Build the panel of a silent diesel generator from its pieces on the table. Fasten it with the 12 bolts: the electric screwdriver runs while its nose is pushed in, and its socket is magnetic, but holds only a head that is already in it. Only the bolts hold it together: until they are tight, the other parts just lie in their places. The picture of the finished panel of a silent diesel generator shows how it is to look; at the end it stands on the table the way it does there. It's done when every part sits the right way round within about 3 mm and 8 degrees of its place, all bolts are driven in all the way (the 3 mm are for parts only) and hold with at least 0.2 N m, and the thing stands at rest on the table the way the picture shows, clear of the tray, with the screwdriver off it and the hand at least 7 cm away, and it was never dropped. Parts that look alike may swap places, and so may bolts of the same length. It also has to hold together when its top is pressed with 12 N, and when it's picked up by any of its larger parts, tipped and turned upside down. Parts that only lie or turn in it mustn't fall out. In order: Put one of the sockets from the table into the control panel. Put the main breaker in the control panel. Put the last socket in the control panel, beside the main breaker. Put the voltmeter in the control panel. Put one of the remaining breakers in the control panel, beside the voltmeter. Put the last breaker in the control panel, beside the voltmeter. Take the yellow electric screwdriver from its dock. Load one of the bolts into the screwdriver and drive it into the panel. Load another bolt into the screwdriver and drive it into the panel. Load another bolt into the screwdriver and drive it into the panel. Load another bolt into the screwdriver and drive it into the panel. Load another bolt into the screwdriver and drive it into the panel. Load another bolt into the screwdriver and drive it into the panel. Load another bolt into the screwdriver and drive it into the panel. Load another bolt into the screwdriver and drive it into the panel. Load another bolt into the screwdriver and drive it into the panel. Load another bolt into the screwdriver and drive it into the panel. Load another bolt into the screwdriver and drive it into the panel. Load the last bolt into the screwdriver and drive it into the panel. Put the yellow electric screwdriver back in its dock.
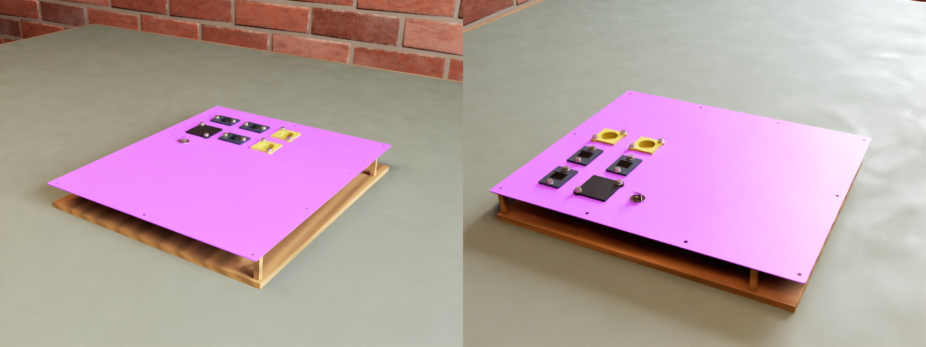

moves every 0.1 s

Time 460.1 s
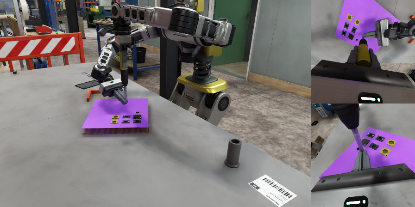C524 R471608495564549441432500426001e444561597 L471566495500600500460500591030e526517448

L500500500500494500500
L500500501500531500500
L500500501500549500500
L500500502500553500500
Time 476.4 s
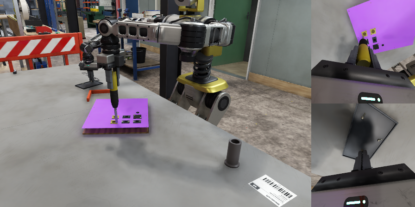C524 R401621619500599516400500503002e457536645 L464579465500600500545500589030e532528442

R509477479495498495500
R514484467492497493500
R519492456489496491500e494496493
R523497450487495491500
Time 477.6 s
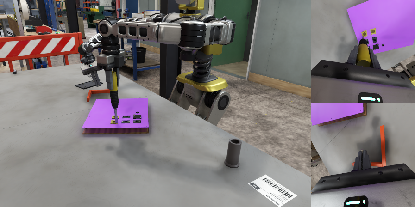C524 R425611562534588467407528477002e448538632 L464579465500600500545500589030e532527442

R524497447484496493500
R524497447484496493500 L500505500
R524498447483497493500
R523498447483497494500
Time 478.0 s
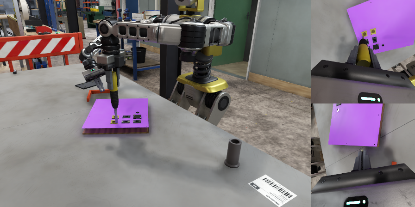C524 R437610537546572448412530463002e444543623 L464579465500600500545500589030e532528442

R522498448483497494500e494518475
R522497447483498495500
R521496447483499495500
R521496449483498495500
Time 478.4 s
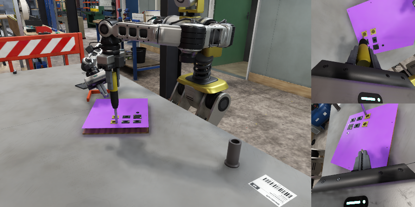C524 R446608514553554434416526453002e442552612 L464579465500600500545500589030e532529442

R519498455485499495500
R516499462487500496500
R510499474491500498500
R505500485495500499500
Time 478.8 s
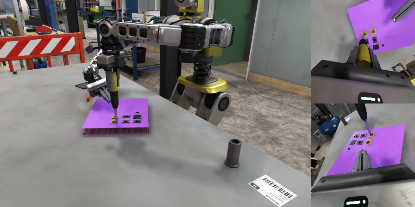C524 R453607498557537427418521447002e444562602 L464580465500600500545500589030e532529442

R502500493
hold
hold
hold
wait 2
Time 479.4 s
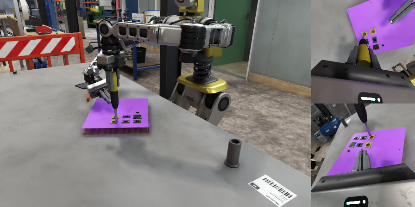C524 R454607496557536426418521447002e444563601 L464580465500600500545500589030e532529442

R499500500
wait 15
L500501500
L500497500
L500494500
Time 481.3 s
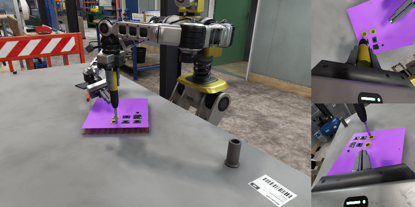C524 R453607496557536426418521447002e444563601 L464579465500600500545500589030e532529442

L500491501
L500488501
L499488503
L497486509
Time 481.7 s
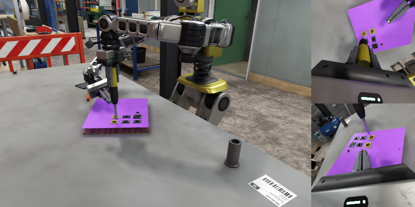C524 R453607496557536426418521447002e444563601 L464575466500600500545500589030e532527442

L495482517
L491479529
L487478538e479485519
L486479543
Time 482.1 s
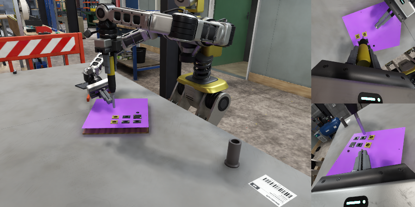C524 R453607496557536426418521447002e445563601 L459566479500600500545500589030e525522448

L487482544
L489488538
L491492529
L494497517
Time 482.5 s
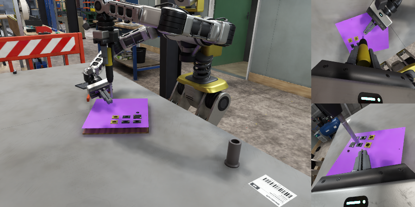C524 R453607496557536426418521447002e445562601 L455562494500600500545500589030e517518457

L497500509
L499501503
hold
hold
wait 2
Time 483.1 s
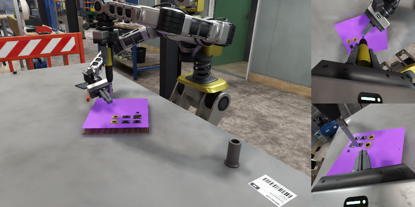C524 R453607496557536426418521447002e445562601 L455562495500600500545500589030e516518459

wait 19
L499500500
L497501501
L495503502
L495505502
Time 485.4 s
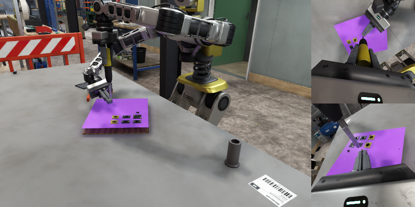C524 R453607496557536426418521447002e445562601 L454563495500600500545500589030e515519459

L496506502
L498504501
L500502500
L500502500
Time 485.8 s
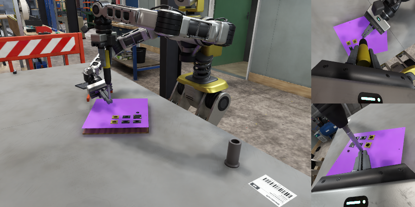C524 R453607496557536426418521447002e445562601 L452565496500600500545500589030e514520460

L500502499
R500499500 L499502500
hold
L499501500
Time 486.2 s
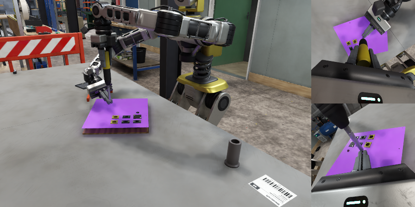C524 R453608496557536426418521447002e445562601 L452566496500600500545500589030e514520460

R500498500499500502500
R499498499497500508500 L499501500
R499498499496499512500
R498498499496499514500
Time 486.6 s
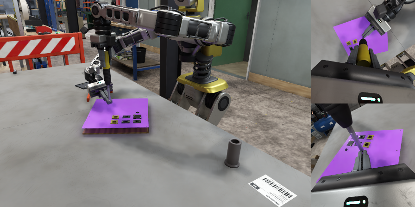C524 R453608496553540425416511446002e444561602 L452566496501600500545500589030e514520461

R499498500497500512500
R499498500498500507500 L501501500
R500499500499500502500 L501500500500492501500
L500499499500473501500
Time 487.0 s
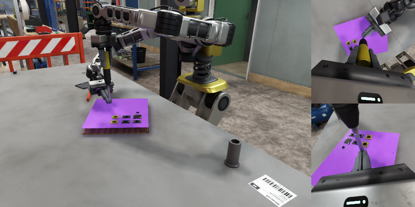C524 R453607496548544424416500446001e444560603 L452566496500600500542500591030e514520460

L500499499500456500500
L500500499500449500500
L500500500500448500500
L500500499500447500500
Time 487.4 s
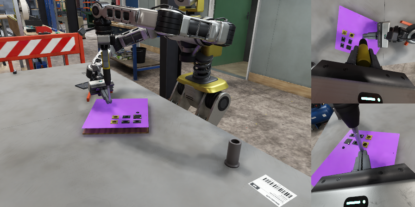C524 R453607496548544424416500446001e444560603 L452566495500600500483500599030e514519460

L500500500500463500500
L500500501500503500500
L500500502500537500500
L500500502501551500500
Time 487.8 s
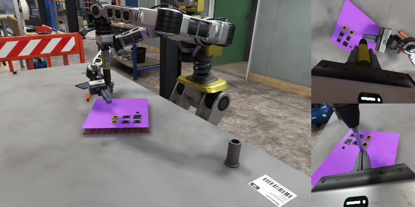C524 R453607496548544424416500446001e444560603 L452566496500600499468501595030e514519460

L500500501501552500500
L500500501501552500500
L501500502501544500500
L501500501500525500500
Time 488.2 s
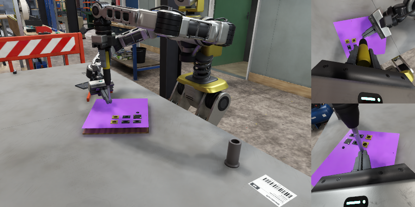C524 R453607496548544424416500446002e444560604 L452566496500600500539500592030e514521460

hold
L500500500501501500500
hold
hold
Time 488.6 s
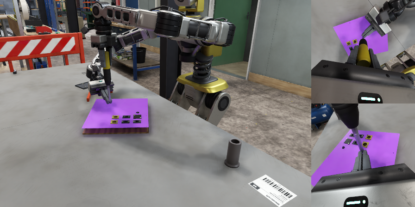C524 R453607496548544424416500446002e444560603 L452566496500600500546500589030e514521460

hold
hold
R500500500500500500514
R500500500500500500510
hold
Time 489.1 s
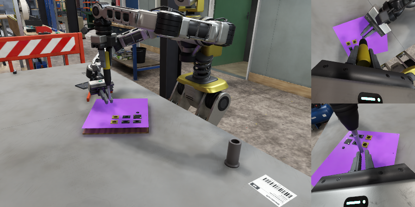C524 R453607496548544424416500446012e444560603 L452566496500600500546500589030e514521460

hold
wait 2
R500500500 L500497500
L500495500
L500492500
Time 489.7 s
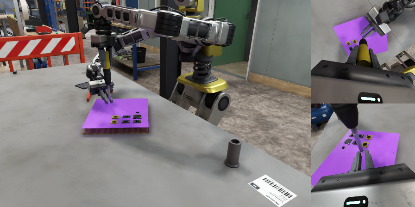C524 R453607496548544424416500446012e444560603 L452565496500600500546500589030e514521460

L500489500
L501491498
L502497493
L504504483
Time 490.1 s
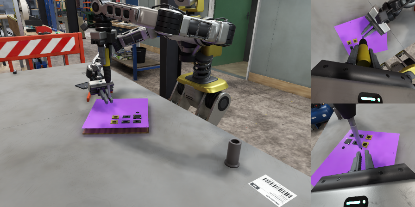C524 R453607496548544424416500446012e444560603 L453563495500600500546500589030e515519460

L506510472
L509514462
L511516456
L511517460
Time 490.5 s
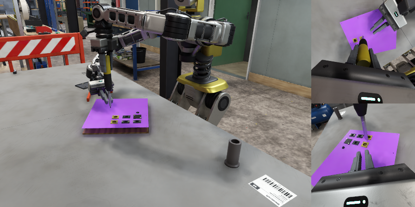C524 R453607496548544424416500446012e444560603 L455567483500600500546500589030e521523451

L509516469
L505513482
L502509491
L500505497
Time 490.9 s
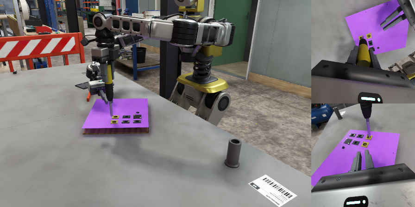C524 R453607496548544424416500446012e444560603 L458574471500600500546500589030e526526446

L500502499
hold
hold
hold
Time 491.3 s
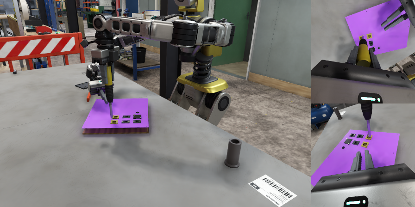C524 R453607496548544424416500446012e444560603 L458575471500600500546500589030e526527446

hold
hold
hold
hold
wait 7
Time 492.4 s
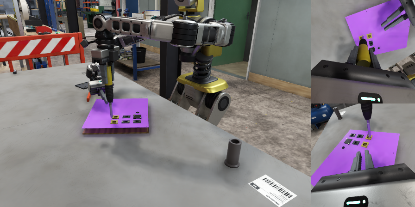C524 R453607496548544424416500446012e444560603 L458575471500600500546500589030e526527446

hold
hold
hold
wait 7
R499500502500500501497
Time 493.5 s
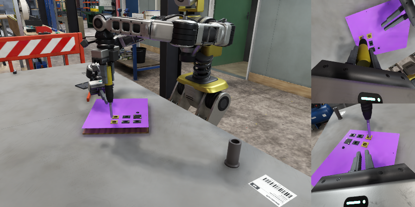C524 R453607496548544424416500446011e444560603 L458575471500600500546500589030e526527446

R496501506501500503507 L500500500
R492502514502500506500 L499501500
R486502525504499510500
R480503535505499514500e497478525 L500501500
